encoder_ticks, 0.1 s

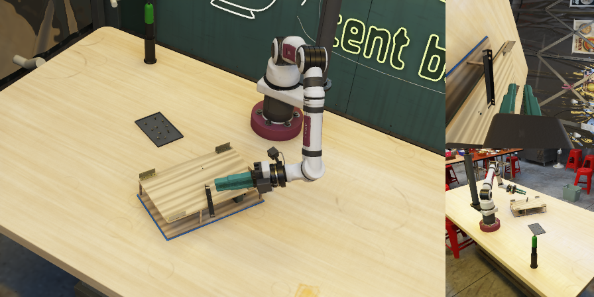R joints -37 56 96 -108 94 34, 465 59 136, 53 -81 -25, 12 -22 97, 11. Camera 1498 624 1301, -66 -36 -66, -52 85 5
1624,2687,3144,821,3121,2440,11

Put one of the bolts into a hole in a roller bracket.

1662,2601,3150,936,3139,2391,11
